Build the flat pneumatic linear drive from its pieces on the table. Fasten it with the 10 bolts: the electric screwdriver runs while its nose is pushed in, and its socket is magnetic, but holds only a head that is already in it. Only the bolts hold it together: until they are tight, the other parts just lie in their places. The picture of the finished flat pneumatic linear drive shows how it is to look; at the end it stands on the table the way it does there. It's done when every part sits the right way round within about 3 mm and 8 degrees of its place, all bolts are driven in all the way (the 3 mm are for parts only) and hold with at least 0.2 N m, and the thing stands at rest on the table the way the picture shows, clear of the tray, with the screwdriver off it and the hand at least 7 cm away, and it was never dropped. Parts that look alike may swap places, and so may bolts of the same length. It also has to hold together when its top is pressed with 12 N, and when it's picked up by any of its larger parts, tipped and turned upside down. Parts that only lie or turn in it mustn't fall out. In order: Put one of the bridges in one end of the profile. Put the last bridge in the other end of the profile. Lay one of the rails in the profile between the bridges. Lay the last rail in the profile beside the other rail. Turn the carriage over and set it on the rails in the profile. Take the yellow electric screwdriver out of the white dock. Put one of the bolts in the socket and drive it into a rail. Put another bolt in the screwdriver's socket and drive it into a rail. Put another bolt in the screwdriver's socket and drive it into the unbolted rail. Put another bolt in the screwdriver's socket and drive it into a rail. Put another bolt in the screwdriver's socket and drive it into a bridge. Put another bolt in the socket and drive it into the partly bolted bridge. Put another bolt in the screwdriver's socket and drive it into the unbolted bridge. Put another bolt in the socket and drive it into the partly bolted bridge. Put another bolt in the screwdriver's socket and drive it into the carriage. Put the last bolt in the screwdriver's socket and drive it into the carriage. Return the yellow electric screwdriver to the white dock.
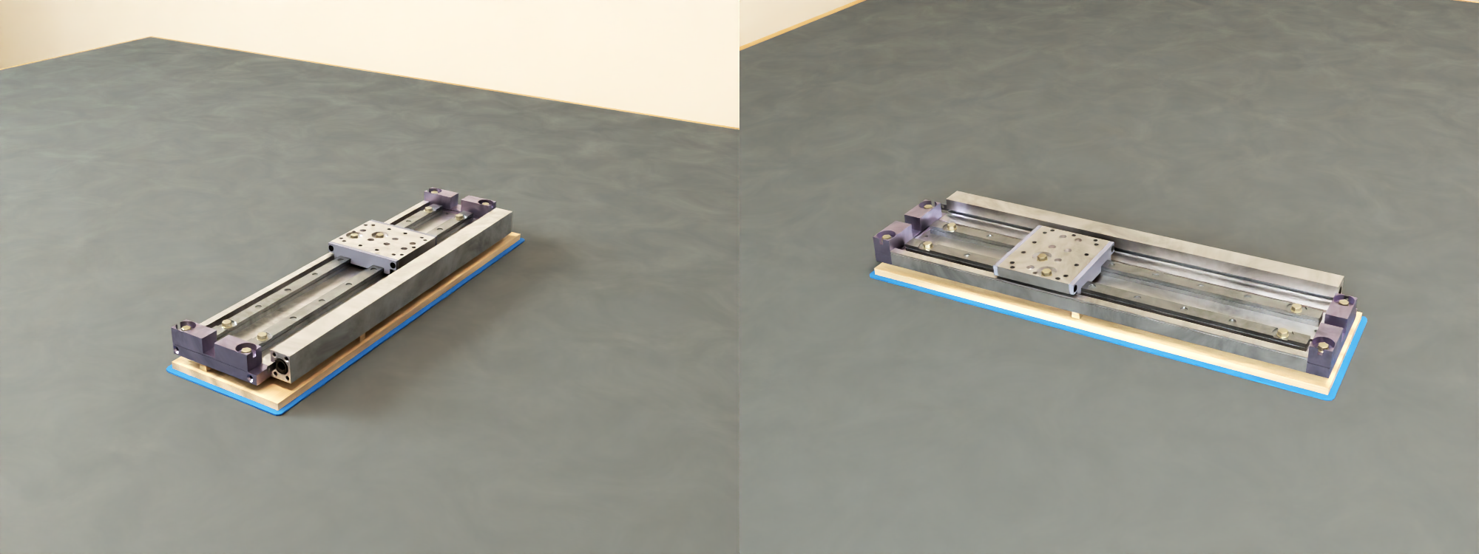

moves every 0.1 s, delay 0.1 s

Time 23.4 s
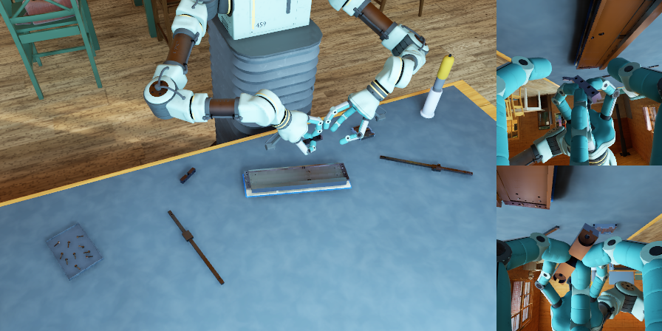C547 R549719486566571524503465594008t500484632i509506630m493506631e442682489 L565716490434571475556524420059t500538646i533481647m468481647e634694566

R511501497505511513500 L534495506502504489500
R515502495507516519500 L547494508502506485500
R519504493507521523500 L555493510503508482500
R520504492507524525500 L559494512504508481500
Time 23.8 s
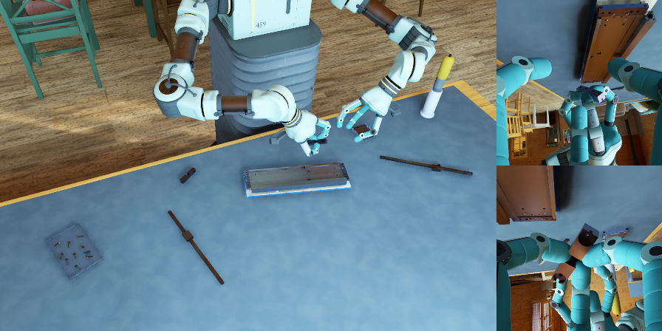C547 R553721484556580521523461589008t500484632i509506630m493506631e449679486 L578715492444580480554518418059t500538646i533481647m468481647e638686567

R521504493506525525500 L560494512504508480500
R520505493504526525500 L560494512504508480500
R520505493502527524500 L560492512504509480500
R520505492501528524500t500505498i497498498m503496498 L560491513504509480500
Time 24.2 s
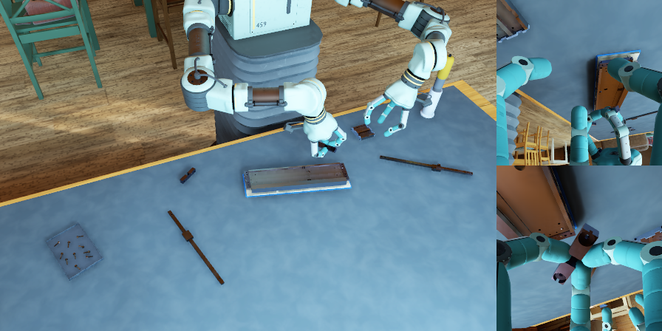C547 R561724481534593513561468573008t500484632i509506630m493506631e468670483 L601714496463592489549509413059t500538646i533481647m468481647e644672569

R520505492499529523500 L560492512504509480500
R521505493497529522500 L558493511504508480500
R521506493495529521500i498497499 L555495510504507482500
R519507494493528520500 L547496509503506484500
